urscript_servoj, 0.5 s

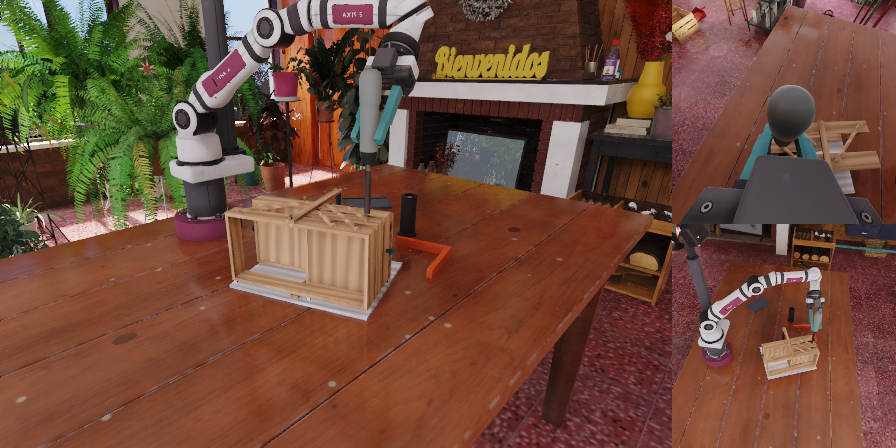R joints -21 47 46 -76 112 60, 527 36 298, 16 -62 -77, -97 -26 1, 29. Camera 954 -446 395, -67 65 -36, 69 72 -1
servoj([-0.3661, 0.8270, 0.8037, -1.3281, 1.9473, 1.0511])
rq_move(162)

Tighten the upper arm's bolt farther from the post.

servoj([-0.3665, 0.8268, 0.8206, -1.3267, 1.9345, 1.0671])
rq_move(254)
